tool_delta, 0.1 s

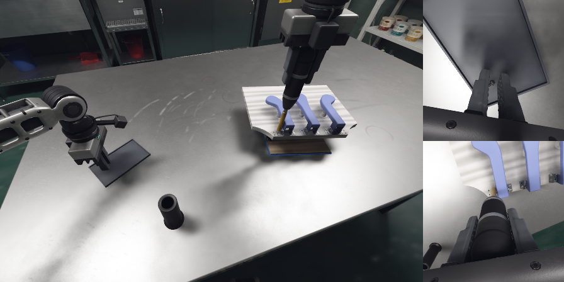R 186 213 378, 0 100 -1, 100 0 4, 37. L -305 447 316, -2 100 -1, 17 0 -99, 13. Base. Head -4 48. Camera 1222, 0 74 67, 100 0 0

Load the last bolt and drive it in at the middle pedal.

R500500498500501500490 L500500500500500500508 B500500500 E499500
